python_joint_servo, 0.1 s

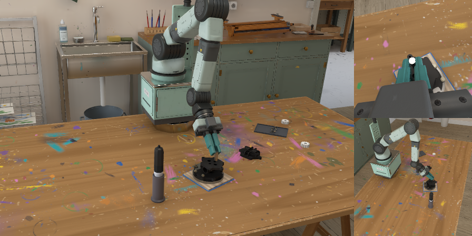R joints -10 51 -10 132 -2 -52 9, 500 -25 116, 77 -1 -64, 0 -100 1, 11. Camera 1626 -619 775, -86 34 -39, 35 94 4
arm.servo_j([-0.175, 0.890, -0.170, 2.304, -0.034, -0.915, 0.163])
arm.gripper.move(0.011)

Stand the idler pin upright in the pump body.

arm.servo_j([-0.171, 0.903, -0.170, 2.297, -0.036, -0.922, 0.164])
arm.gripper.move(0.000)
